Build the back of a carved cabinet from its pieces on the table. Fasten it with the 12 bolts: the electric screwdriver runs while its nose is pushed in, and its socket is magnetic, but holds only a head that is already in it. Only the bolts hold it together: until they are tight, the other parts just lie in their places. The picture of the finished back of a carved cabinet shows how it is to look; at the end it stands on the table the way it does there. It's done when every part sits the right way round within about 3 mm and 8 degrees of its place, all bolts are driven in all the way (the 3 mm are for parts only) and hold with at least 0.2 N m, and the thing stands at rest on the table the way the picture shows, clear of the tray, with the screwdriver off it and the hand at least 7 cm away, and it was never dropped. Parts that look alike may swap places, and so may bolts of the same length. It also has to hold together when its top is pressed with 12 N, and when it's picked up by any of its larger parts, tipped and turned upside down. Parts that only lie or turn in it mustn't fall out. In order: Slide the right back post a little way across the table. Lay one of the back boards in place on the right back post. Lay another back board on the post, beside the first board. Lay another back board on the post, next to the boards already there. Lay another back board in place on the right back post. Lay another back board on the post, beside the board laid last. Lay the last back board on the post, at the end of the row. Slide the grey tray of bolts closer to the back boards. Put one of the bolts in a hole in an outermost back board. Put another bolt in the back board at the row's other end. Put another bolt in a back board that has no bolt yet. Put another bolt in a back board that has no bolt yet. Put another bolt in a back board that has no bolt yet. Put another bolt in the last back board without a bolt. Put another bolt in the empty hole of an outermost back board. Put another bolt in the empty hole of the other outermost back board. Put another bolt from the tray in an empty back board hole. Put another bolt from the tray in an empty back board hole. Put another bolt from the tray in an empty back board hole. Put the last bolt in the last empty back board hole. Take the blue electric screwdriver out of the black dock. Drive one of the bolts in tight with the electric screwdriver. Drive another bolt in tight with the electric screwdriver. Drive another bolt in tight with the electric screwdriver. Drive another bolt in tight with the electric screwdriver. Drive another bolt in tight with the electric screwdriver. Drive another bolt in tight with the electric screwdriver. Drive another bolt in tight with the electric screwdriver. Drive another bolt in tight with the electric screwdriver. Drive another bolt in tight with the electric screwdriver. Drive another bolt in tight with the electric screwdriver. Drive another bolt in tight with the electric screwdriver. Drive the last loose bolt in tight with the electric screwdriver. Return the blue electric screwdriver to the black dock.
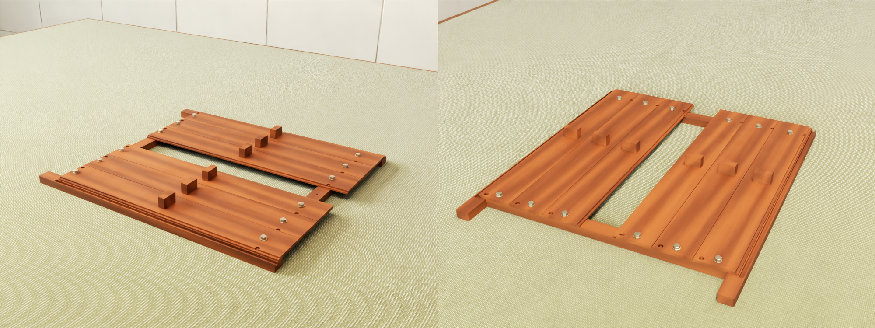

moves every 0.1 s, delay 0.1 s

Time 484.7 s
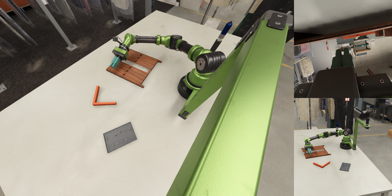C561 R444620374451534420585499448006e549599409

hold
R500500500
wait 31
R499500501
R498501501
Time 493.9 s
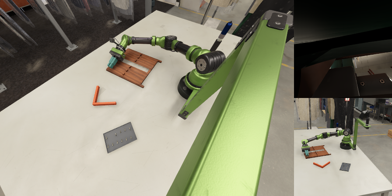C561 R436625378451534420585499447006e540598405

R500497500
R500494500
R500490500
R500488500
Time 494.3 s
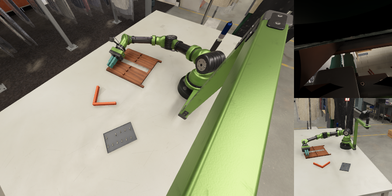C561 R436623378451534420585499447010e540598406

R500489500
R500492500
hold
hold
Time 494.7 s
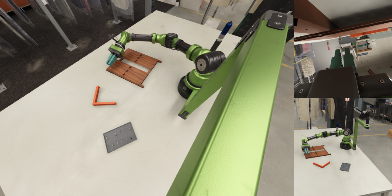C561 R436619378451534420585499447010e541595406

hold
hold
R500500500
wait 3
Re500489502
Re499479504
Re498475503
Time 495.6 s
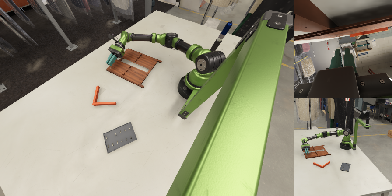C561 R436619378451534420585499447010e541594407

Re496475502
Re495474500
R500500500e494475499
Re493476497
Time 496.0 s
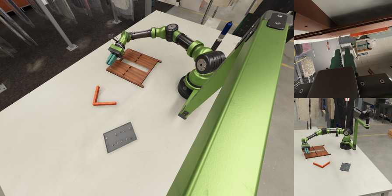C561 R436619378451534420585499447010e539583408

Re491476495
Re490477494
Re489478492
Re488479491
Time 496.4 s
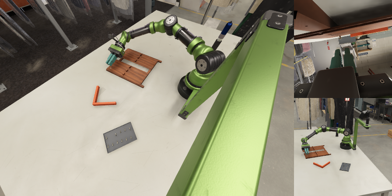C561 R436619378450534420585499447010e536573406

Re487480489
Re487483489
hold
hold
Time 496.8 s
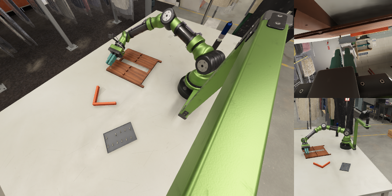C561 R436619378450534420585499447010e531564402

hold
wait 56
R501500496501499500500
R503499491502498499500
R506498481505496497500
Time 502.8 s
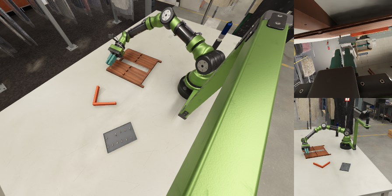C561 R436619378451534420585499447010e530563401

R509497471509493495500
R512496462511491494500
R514496457513490493500
R514495454514489493500
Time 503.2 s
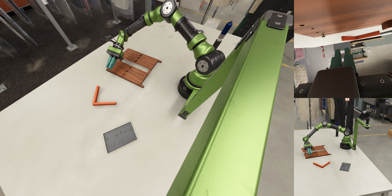C561 R440618366460546421589500455010e529553397

R515496454515489494500
R515497455515489495500
R514498455515488495500
R513498455515488496500
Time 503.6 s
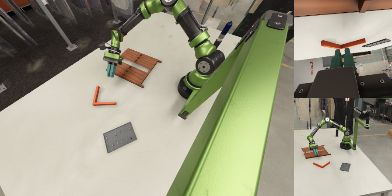C561 R446616346477566428595500470010e526538385

R514498454515489497500
R514500455515489497500
R513501456515489497500
R513502456515489498500
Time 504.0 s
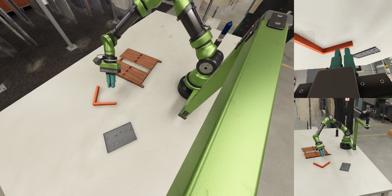C561 R453616327492581442599499486010e522528368

R513503456516489499500
R513503457516489500500
R512504457515489501500
R512505457515489501500
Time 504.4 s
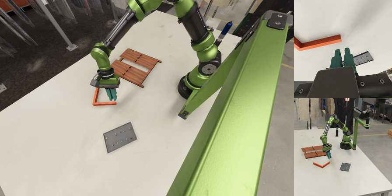C561 R458617308502593462600499502010e520522350

R511506457515490502500
R511507457516490503500
R511508458515489503500
R510506461514490503500
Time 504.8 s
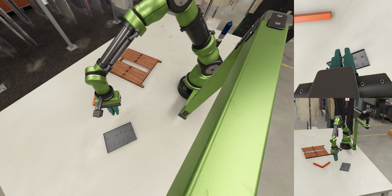C561 R463620290503599485598499518010e519522332

R508505466512491503500
R506504474509493503500e499508477
R504503484505496502500
R502502492502498501500
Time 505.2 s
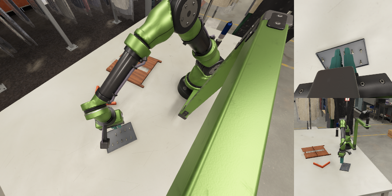C561 R467622276500600503595499531010e519526318

hold
hold
hold
hold
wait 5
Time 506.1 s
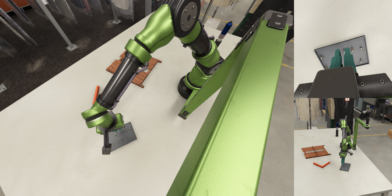C561 R467623274499600505595499532010e519527316

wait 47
R501502498
R502505495e496504501
R504510491500499500500
R505515487e490512498
R505516487500499500500
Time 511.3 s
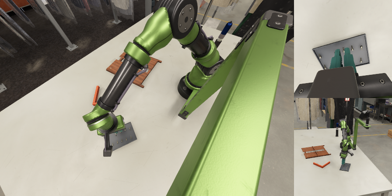C561 R468625272499600505594499533010e517528316

R503514492e491511499
R501509496
R500506499
hold
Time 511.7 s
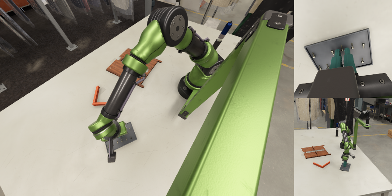C561 R470631268499600505594499534010e514532315

hold
R500500500500500500490
hold
hold
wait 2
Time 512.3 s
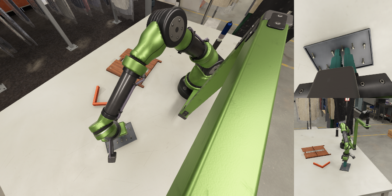C561 R470631268499600505594499534010e514533315

hold
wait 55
R500499500
R500497501
R501493504
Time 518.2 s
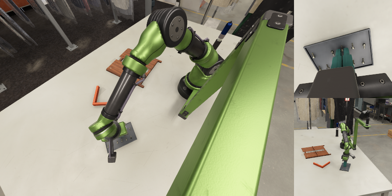C561 R470631268499600505594499534006e514533315

R501489510498502499500
R501486519495505498500
R502487532492508497500
R503488541490511497500
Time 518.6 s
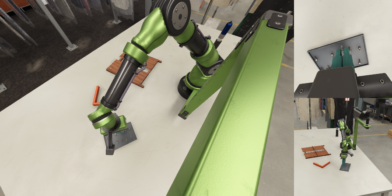C561 R470626274501600500596499529006e515529320

R503491547489512497500
R502492550488513498500e513485548
R501493551488513498500
R501493551488513498500
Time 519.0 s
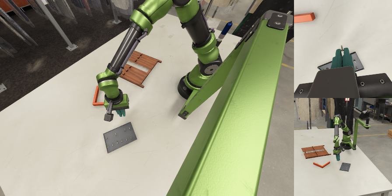C561 R471622295502598483599500511006e520521339

R501493551487513499500
R501493551487513500500
R500494551488513501500
R500495552488513501500e522503543
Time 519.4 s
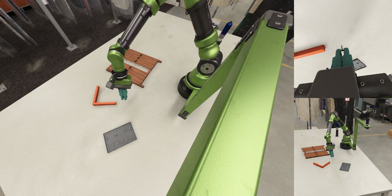C561 R471619316498593464600499492006e528518357

R501495552488513502500
R500495552487513502500
R499496553488513503500
R499497553488513504500
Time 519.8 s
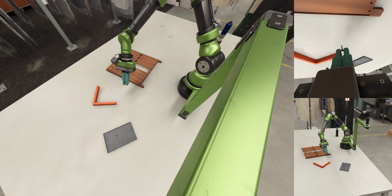C561 R471617338486585449596499473006e538519375

R499497553488513504500
R499498554488513505500e526520535
R499499554489513506500
R498499554490513506500
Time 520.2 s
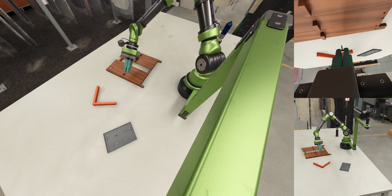C561 R470616361470573439589499455006e549526390

R498500555490513506500
R498501555490513507500e523529526
R498501555490513508500
R498501554490513508500
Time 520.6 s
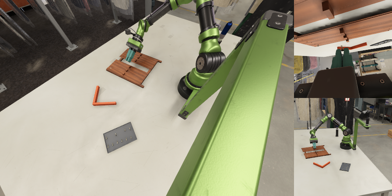C561 R469615385451560436579499439006e559537402

R499502554490513508500
R499503554491513509500
R499504552493513509500
R499505545494512508500
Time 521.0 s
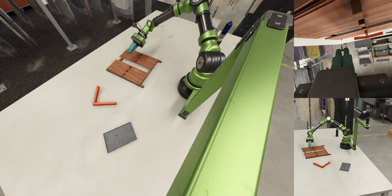C561 R469616408433543440566499425006e566550410

R500508534495509506500
R500510522497505504500
R499509512499503502500
R499506504
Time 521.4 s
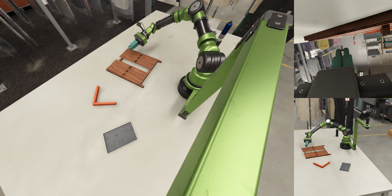C561 R469620421423534446557499418006e568561413

R499503500e502506501
hold
hold
hold
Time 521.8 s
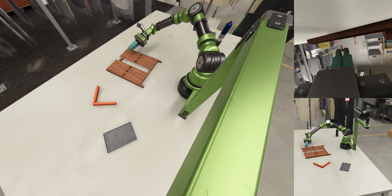C561 R468621421423534446557499418006e569563414

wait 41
R500500501
R499501503
R497502504
R497502504
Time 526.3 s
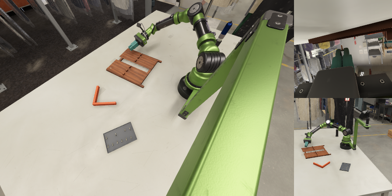C561 R468621422423534446557499418006e568563414

R497501505
R497501506
R496502505
R496503505
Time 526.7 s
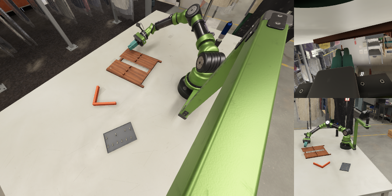C561 R467622424423534446557499418006e566565414

R496502505
R497502505
R497502505
R497502505
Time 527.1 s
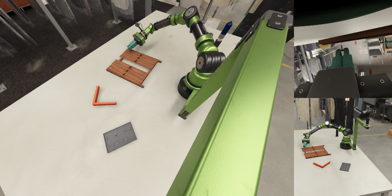C561 R465623426423534446557499418006e564567414

R497502504
R498502503
R499502502
R500503501
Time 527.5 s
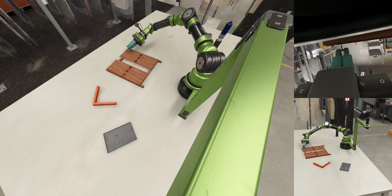C561 R464623428423534446557499418006e562569414

hold
R500502500
R500502500
R500502500
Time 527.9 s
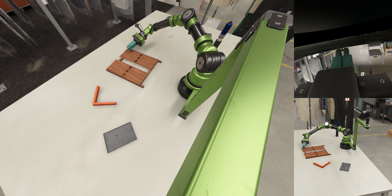C561 R464624428423534446557499418006e562569414

R500502500
hold
R500501500
hold
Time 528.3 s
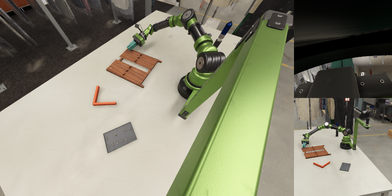C561 R464625428423534446557499418006e561570414

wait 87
R500500500500500501515
R500500500500500501504
R500499500
R500495500
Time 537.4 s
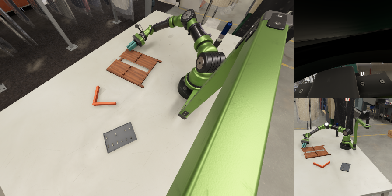C561 R464625428423533446557500418019e562570414

R499491498500499499500
R498488491501497498500
R496487481503495496500
R495488471505492494500
